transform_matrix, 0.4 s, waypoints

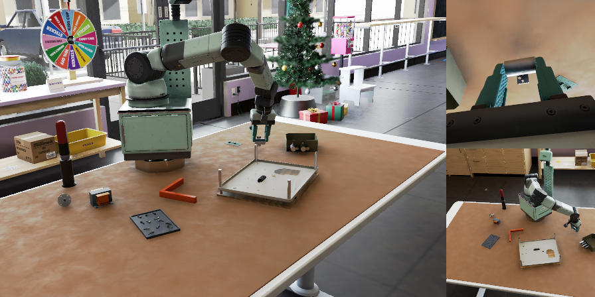R -122 405 58, -23 -8 -97, 10 -99 5, 43. Camera 1654 178 572, -95 4 -30, 5 100 -2
matrix: 0.968 0.098 -0.231 -0.122 0.082 -0.994 -0.076 0.405 -0.237 0.055 -0.970 0.058; gripper: 0.043

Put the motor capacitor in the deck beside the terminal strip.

matrix: 0.963 0.055 0.264 -0.096 0.069 -0.997 -0.046 0.386 0.261 0.063 -0.963 0.065; gripper: 0.033
